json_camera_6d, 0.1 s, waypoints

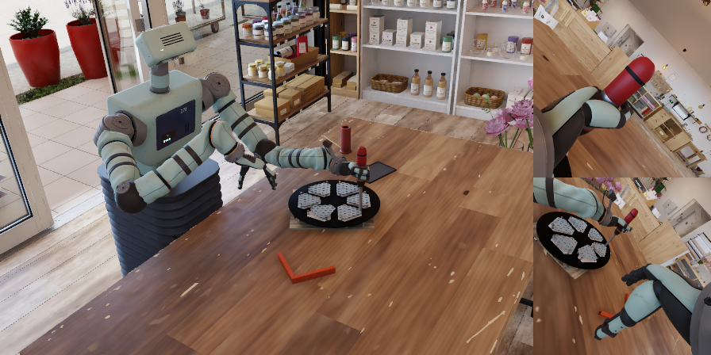R -28 24 1606, 7 88 48, 100 -5 -6, 81, tips 13 -11 103, 18 87 105, 3 89 105. L 295 4 1662, 6 45 -89, -100 0 -7, 0, tips 30 -53 86, 17 -31 58, 5 -31 56. Base. Camera 1007, -7 -87 -48
{"right": {"position": [-0.028, 0.024, 1.606], "rotation": [0.030, -0.479, 0.877, 0.997, -0.051, -0.063], "gripper": 0.081, "thumb": [0.013, -0.011, 0.103], "index": [0.018, 0.087, 0.105], "middle": [0.003, 0.089, 0.105]}, "left": {"position": [0.295, 0.004, 1.662], "rotation": [0.030, -0.893, -0.449, -0.998, 0.001, -0.068], "gripper": 0.000, "thumb": [0.030, -0.053, 0.086], "index": [0.017, -0.031, 0.058], "middle": [0.005, -0.031, 0.056]}, "base": [0.000, 0.000, 0.000]}

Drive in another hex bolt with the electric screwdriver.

{"right": {"position": [-0.028, 0.024, 1.606], "rotation": [0.030, -0.479, 0.877, 0.997, -0.050, -0.062], "gripper": 0.081, "thumb": [0.013, -0.011, 0.103], "index": [0.018, 0.089, 0.104], "middle": [0.003, 0.089, 0.105]}, "left": {"position": [0.296, 0.007, 1.664], "rotation": [0.028, -0.897, -0.441, -0.998, -0.003, -0.057], "gripper": 0.000, "thumb": [0.028, -0.055, 0.085], "index": [0.019, -0.039, 0.047], "middle": [0.005, -0.039, 0.048]}, "base": [0.000, 0.000, 0.000]}
